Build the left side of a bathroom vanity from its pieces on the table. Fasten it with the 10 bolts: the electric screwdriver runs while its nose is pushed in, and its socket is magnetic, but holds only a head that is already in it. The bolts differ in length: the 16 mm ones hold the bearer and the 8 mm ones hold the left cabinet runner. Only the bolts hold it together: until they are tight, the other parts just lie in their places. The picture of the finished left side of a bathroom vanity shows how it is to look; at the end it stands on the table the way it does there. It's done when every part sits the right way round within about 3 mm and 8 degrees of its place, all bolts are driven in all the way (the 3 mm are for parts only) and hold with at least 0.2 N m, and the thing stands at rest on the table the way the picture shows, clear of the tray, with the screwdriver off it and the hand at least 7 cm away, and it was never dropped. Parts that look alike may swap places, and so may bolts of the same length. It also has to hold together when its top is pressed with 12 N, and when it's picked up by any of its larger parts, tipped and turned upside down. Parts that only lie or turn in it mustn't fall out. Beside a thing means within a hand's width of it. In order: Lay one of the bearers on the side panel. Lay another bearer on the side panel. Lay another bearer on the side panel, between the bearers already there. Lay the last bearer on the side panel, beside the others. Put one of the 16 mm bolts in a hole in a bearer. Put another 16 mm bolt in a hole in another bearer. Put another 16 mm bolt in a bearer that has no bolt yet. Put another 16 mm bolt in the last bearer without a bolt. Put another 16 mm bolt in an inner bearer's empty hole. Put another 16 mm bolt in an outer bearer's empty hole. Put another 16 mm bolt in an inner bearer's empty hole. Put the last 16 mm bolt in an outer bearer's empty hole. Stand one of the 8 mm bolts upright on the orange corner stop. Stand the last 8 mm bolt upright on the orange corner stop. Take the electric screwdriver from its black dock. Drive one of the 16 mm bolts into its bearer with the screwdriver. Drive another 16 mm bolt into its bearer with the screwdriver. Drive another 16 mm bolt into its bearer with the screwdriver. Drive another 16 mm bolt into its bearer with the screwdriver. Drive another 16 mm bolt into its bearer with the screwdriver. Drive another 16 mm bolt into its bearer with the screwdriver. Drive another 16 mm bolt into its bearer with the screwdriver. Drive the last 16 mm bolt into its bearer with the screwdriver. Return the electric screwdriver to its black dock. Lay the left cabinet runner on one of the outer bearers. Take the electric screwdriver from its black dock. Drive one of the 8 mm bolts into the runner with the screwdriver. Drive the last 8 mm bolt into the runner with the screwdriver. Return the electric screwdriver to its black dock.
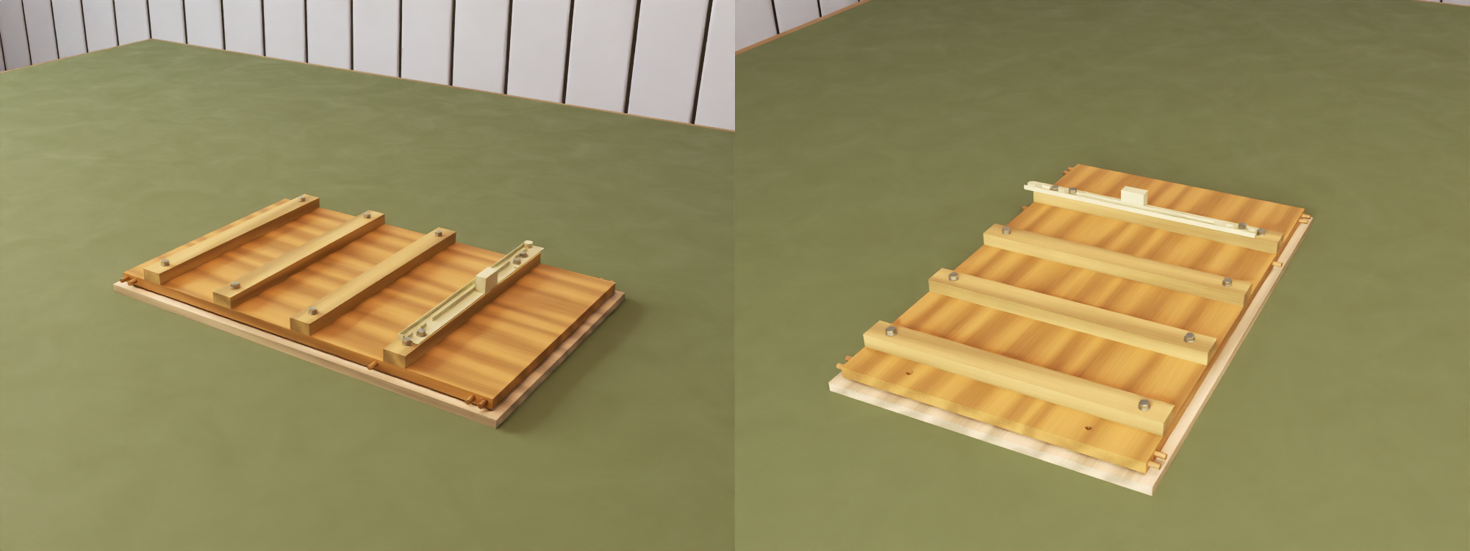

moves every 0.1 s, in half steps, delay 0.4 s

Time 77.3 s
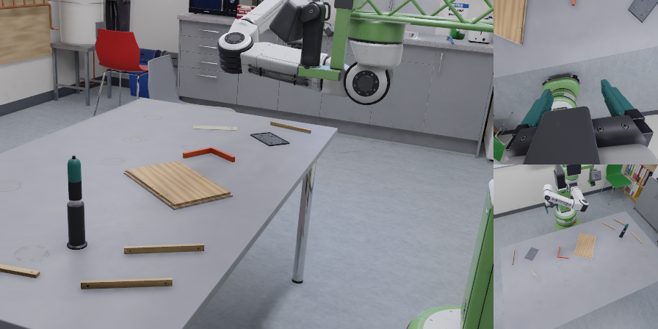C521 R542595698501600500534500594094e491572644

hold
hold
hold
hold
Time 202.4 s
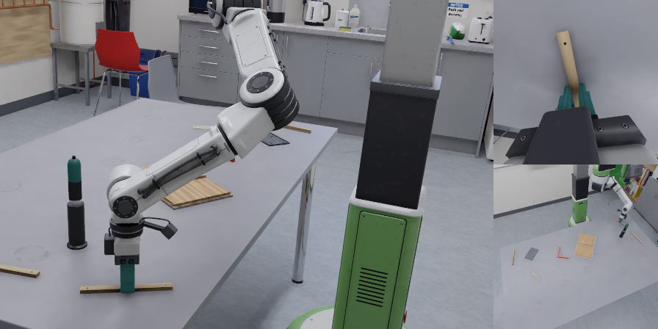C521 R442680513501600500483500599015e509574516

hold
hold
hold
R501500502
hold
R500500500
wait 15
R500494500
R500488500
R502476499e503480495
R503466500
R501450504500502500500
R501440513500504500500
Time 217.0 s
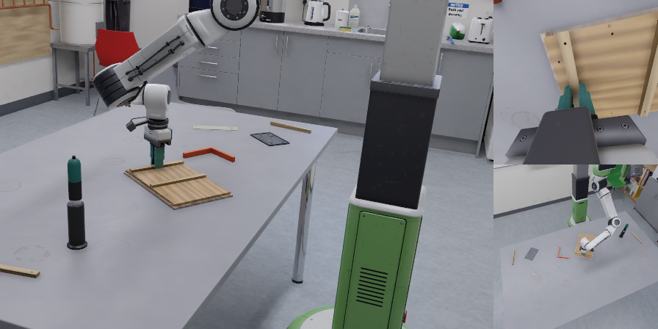C521 R433676689500600500559500419015e416593611

R498500501
R500500500
hold
hold
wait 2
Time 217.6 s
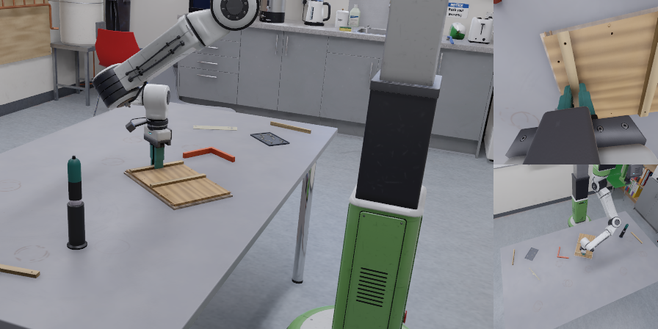C521 R433676689500600500559500419015e417593611

R500500500
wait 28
R500500500500500500515
hold
hold
hold
hold
hold
hold
hold
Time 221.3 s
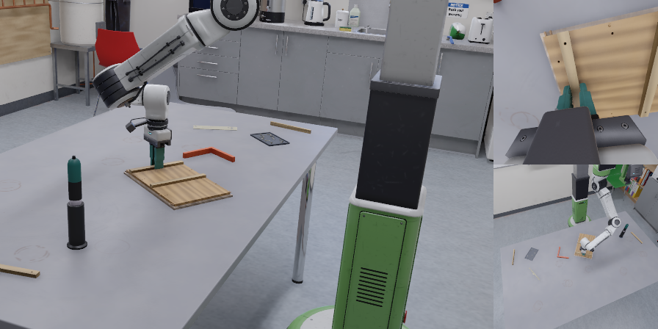C521 R433677689500600500559500419030e417593611

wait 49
R500498500
R500492500
R500482500
R500472500
R497460500
R496444495500498500500e478474493
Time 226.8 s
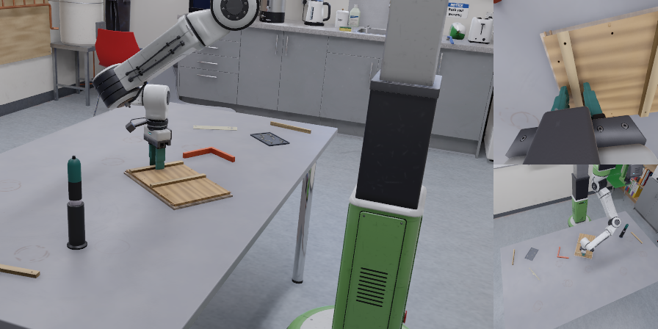C521 R433676689500600501559500419030e416593611

R487438485500492500500
R465448466500484500500
R444460451499474498500
R428474438499468498500
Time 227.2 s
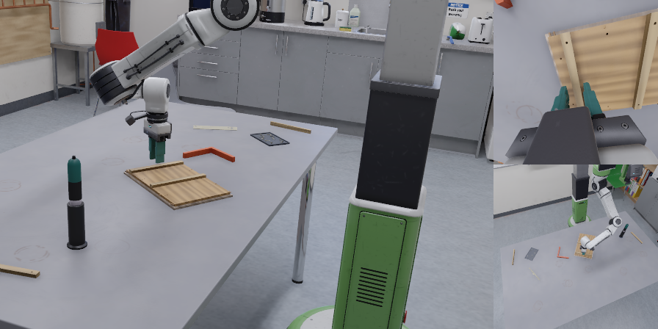C521 R432666688500600501560500420030e413590610

R424486434500466500500
R423492429500466500500
R421494431500466500500e502488432
R421496434500466500500
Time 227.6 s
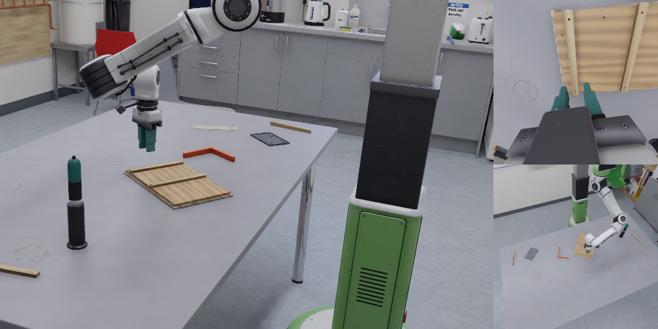C521 R421659679501600501573500431030e410586598

R421498434500466500500
R422496432499464498500
R424494431499464498500
R428494430498464501500
